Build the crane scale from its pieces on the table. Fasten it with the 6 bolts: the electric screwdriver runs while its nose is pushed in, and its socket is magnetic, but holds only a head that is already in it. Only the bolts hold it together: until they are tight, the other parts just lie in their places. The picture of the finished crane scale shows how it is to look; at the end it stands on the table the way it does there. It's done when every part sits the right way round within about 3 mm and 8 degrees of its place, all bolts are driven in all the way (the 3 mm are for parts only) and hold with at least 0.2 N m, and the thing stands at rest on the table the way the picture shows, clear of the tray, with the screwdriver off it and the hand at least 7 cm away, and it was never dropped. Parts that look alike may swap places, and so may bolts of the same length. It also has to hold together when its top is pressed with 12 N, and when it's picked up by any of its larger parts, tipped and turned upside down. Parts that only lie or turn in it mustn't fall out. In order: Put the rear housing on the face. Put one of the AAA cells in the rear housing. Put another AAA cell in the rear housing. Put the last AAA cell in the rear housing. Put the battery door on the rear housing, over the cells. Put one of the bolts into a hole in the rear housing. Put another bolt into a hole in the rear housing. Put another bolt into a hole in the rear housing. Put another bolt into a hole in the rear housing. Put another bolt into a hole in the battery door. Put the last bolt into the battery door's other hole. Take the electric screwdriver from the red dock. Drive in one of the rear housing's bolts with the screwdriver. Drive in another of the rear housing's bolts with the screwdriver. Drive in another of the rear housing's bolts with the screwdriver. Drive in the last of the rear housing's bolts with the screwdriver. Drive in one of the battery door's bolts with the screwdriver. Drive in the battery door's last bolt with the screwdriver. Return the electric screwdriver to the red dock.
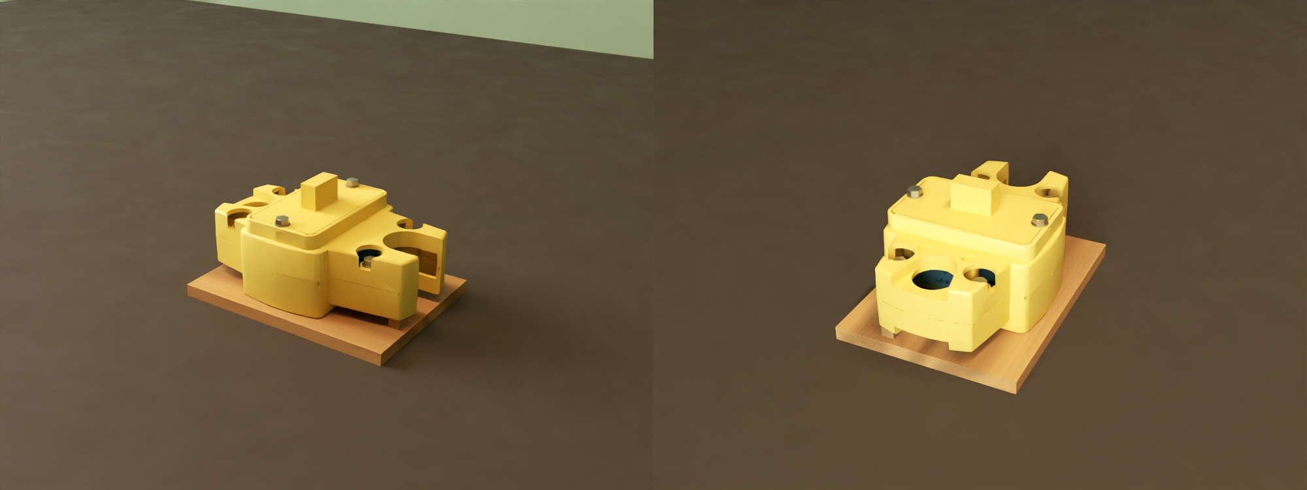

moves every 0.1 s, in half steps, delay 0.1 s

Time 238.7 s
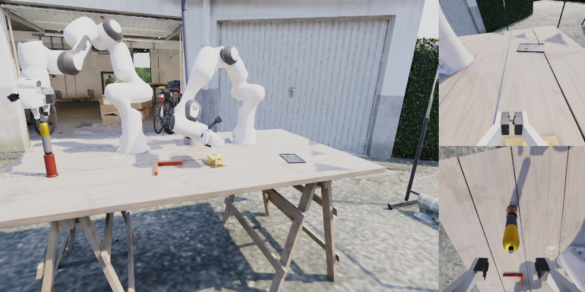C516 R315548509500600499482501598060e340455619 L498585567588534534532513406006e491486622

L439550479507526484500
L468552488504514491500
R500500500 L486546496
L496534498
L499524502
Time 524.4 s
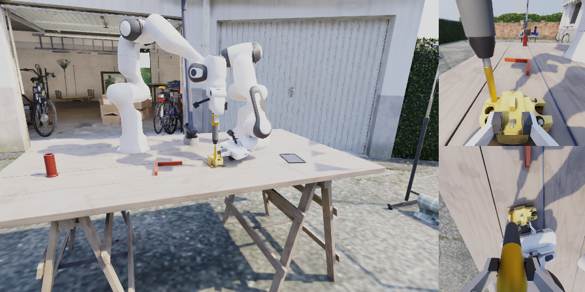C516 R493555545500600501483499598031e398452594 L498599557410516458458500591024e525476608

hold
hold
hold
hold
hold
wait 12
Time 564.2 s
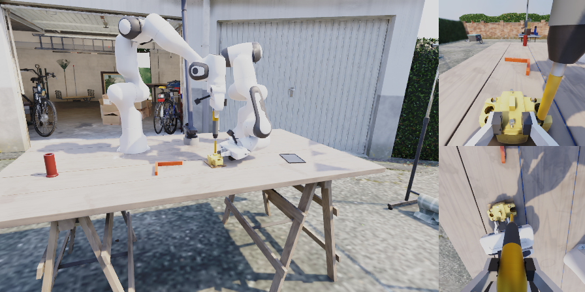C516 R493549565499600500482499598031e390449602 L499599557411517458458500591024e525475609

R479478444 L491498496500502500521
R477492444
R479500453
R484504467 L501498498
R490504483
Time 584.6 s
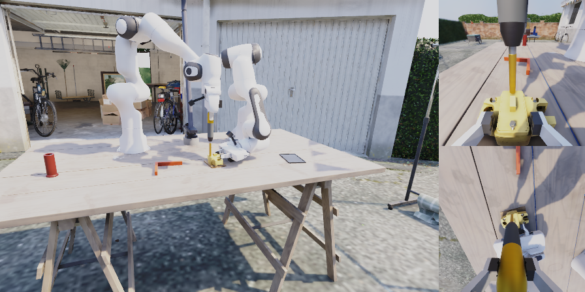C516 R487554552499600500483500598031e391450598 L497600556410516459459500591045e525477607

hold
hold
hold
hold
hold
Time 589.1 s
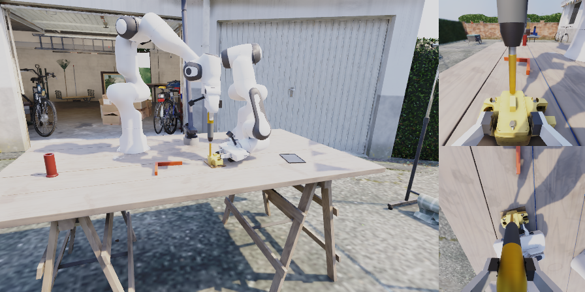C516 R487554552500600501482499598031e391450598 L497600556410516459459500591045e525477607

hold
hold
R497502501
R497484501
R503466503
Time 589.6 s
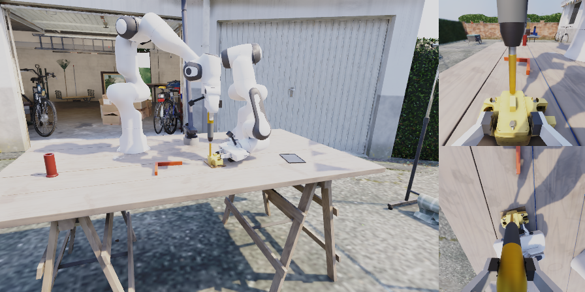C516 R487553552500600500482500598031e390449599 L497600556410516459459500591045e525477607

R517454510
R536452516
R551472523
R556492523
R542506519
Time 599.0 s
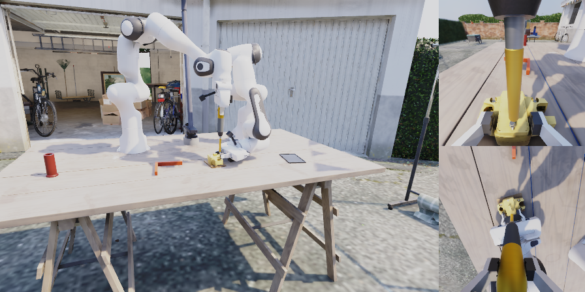C516 R499549557499600501483499598031e397451597 L497600556410516459459500591045e525477607

R500508500
R500506500
R500506500
hold
R502502501
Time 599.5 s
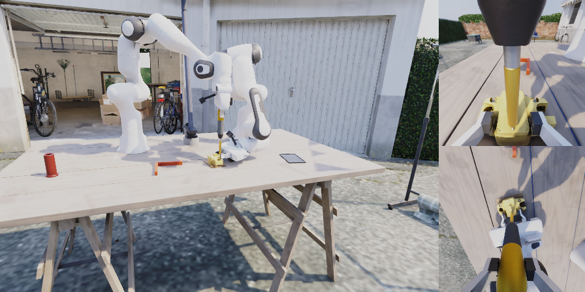C516 R499551557500600501483499598031e398452596 L497600556410516459459500591045e525477607

R504500502
R503500503
hold
hold
hold
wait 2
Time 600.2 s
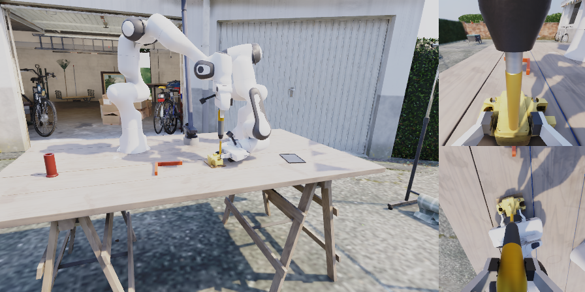C516 R500551558499600501483499598031e398452596 L497600556410516459459500591045e525477607

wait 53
R500500500
R500502500
R500504500
R500504500
R500506500
R500508500
R500508500
R500508500
hold
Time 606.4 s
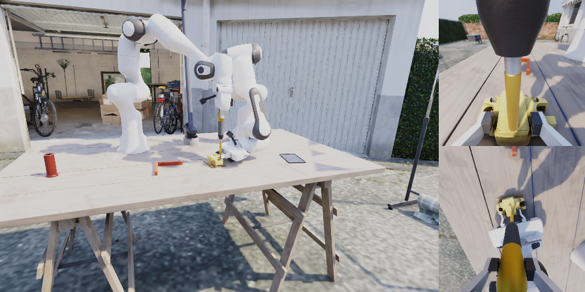C516 R500552558499600501483499598031e399452596 L497600556410516459459500591045e525477607

R500508500
R500508500
hold
R497508501
hold
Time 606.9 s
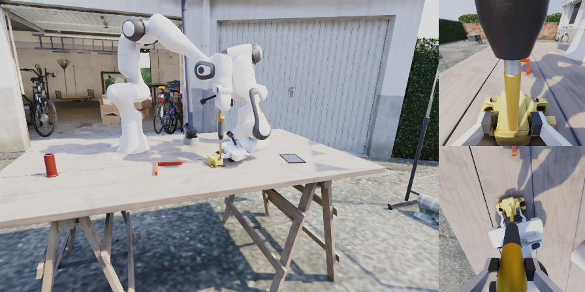C516 R500552558499600501483499598031e399452596 L497600556410516459459500591045e525477607

hold
R500508500
hold
hold
R499508502
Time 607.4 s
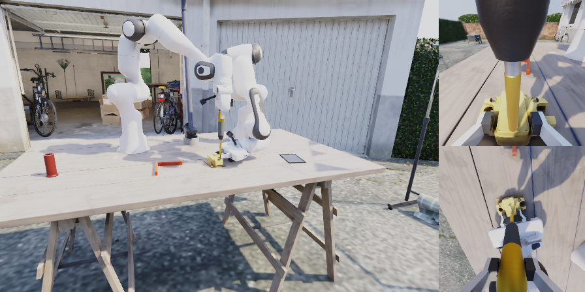C516 R500552558499600501483499598031e399452596 L497600556410516459459500591045e525477607

hold
hold
R500508500
hold
hold
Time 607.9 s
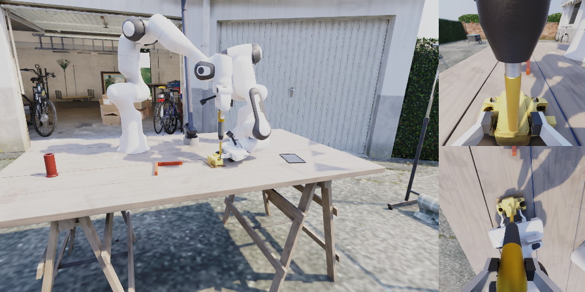C516 R500553558499600500482499598031e399452596 L497600556410516459459500591045e525477607

R497508501
hold
R500510500
R500510500
hold
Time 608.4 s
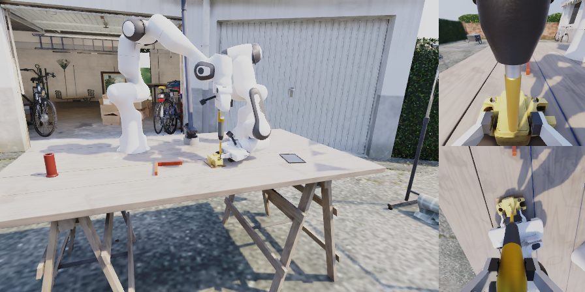C516 R500553558499600501483499598031e399452596 L497600556410516459459500591045e525477607

hold
hold
R498510499
hold
hold
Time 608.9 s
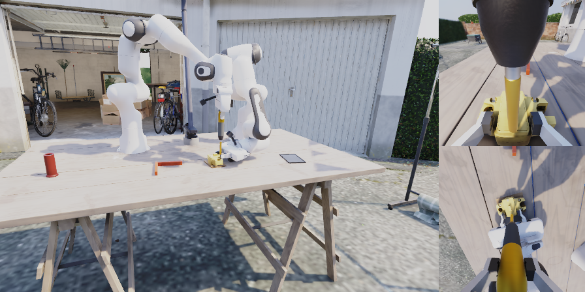C516 R500553558499600501482499598031e399452596 L497600556410516459459500591045e525477607

R497508501
hold
hold
hold
R499510502
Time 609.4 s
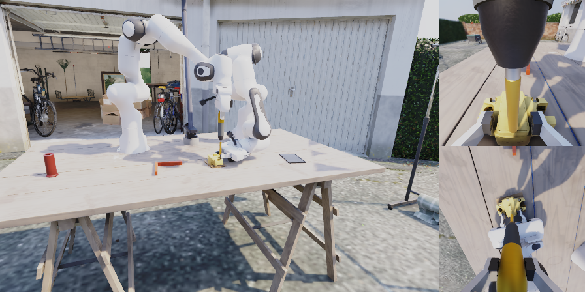C516 R500553558499600501482499598031e399452596 L497600556410516459459500591045e525477607

hold
hold
R498508499
hold
hold
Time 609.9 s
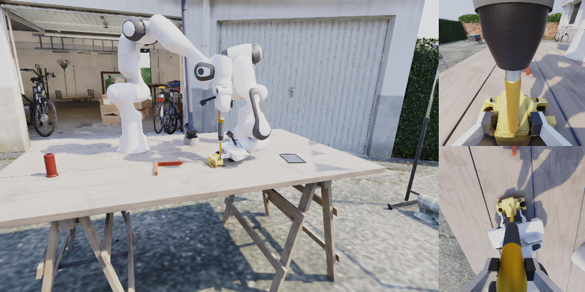C516 R500554558499600500482499598031e399452596 L497600556410516459459500591045e525477607

R500508500
hold
hold
hold
hold
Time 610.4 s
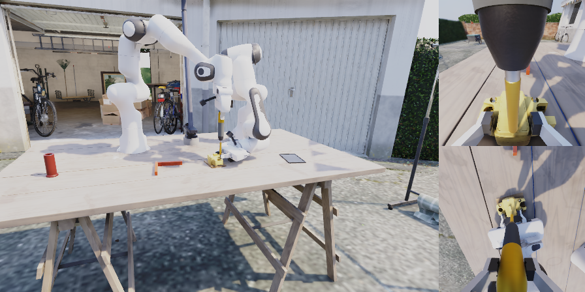C516 R500554558499600501482499598031e399452596 L497600556410516459459500591045e525477607

hold
hold
hold
hold
hold
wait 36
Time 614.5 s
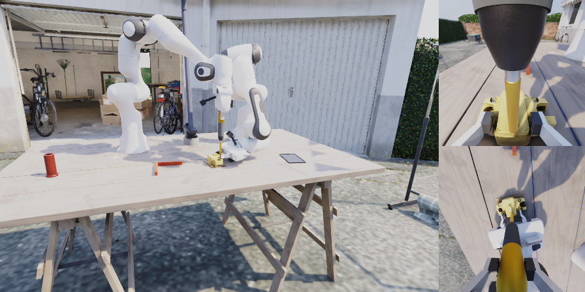C516 R500554558499600501482499598031e399452596 L498600556410516459459500591045e525477607

hold
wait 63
R497504501
R497500501
R499498502
R500498500
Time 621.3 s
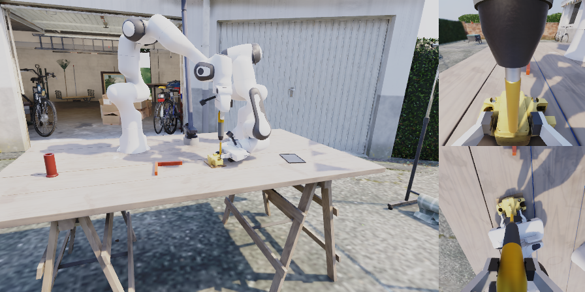C516 R500553558499600500483499598031e399452596 L498600556410516459459500591045e525477607

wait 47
R500502500
R500504500
R500506500
R499508502
R499508502
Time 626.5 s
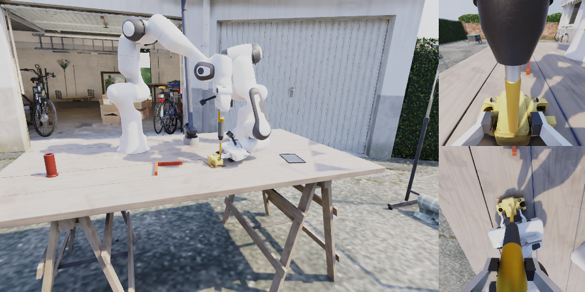C516 R500553558499600501483499598031e399452596 L498600556410516459459500591045e525477607

R499508502
R500508500
R500510500
hold
hold
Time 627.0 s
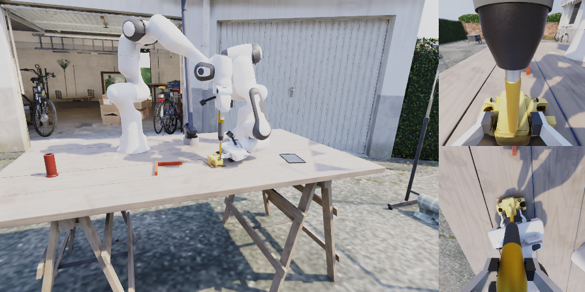C516 R500554558499600500482499598031e399452596 L498600556410516459459500591045e525477607

hold
hold
hold
hold
hold
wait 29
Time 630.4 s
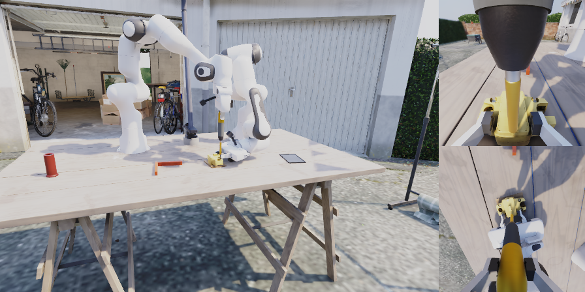C516 R500554558499600500482499598031e399452596 L498600556410516459459500591045e525477607

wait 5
R497506501
R497494501
R497478501
R498466499
R499456497
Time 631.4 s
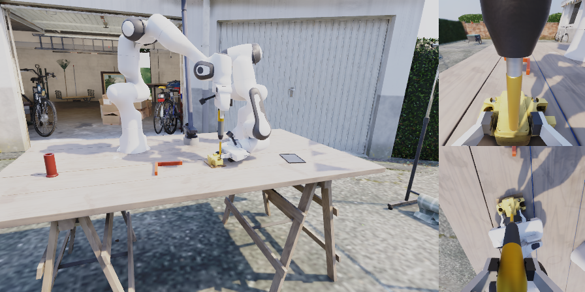C516 R500550558499600500482499598031e397451597 L498600556410516459459500591045e525477607

R501468498
hold
hold
hold
hold
hold
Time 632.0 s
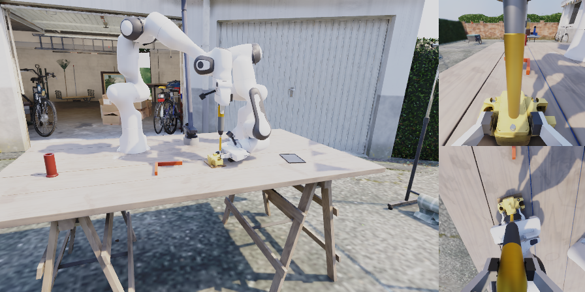C516 R500546558499600501483499598031e396451597 L498600556410516459459500591045e525477607

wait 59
R500490500
R500480500
R500466500
R502458501
R495448498
R480438491
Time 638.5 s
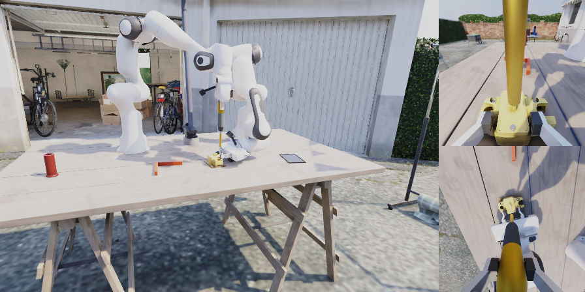C516 R500539558499600501482499598031e393450599 L498600556410516459459500591045e525477607

R454440475 L501502503
R429452457 L501490503
R409470444 L510474507
R403482439 L524458511
R404490441 L546458520
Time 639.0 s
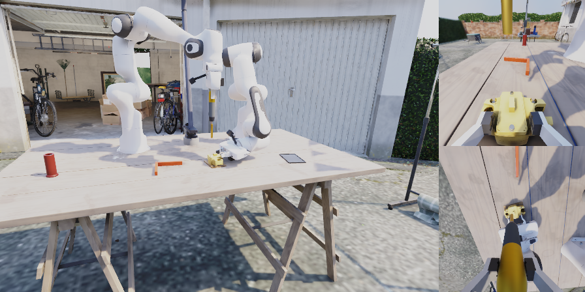C516 R483528548500600501482499598031e380447605 L499597557410516459458500591045e527473610

R403496443 L561462530
R402498445 L570470534
R401496447 L573474533e533478519
R398494450 L573476533
R397494451 L570474534
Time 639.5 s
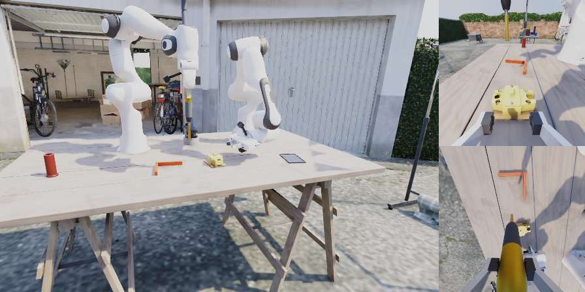C516 R457527534500600501482499598031e368447611 L516588565411517459458500591045e536465616

R394498453 L565478531
R394500453 L557480525
R393500456 L544484520
R393498461 L531488514
R391498464 L518494508
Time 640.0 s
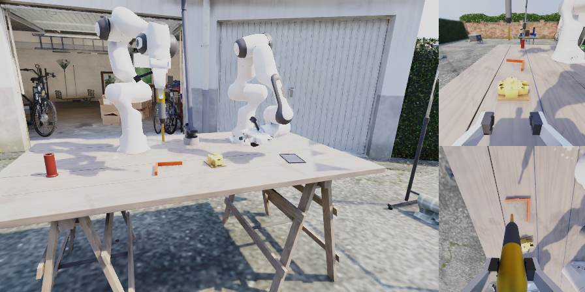C516 R429527522500600501482499598031e359449617 L530583572410517459458500591045e544462620

R392498467
R390500471
R390502472 L500500500
R389500474e477508516
R389498474
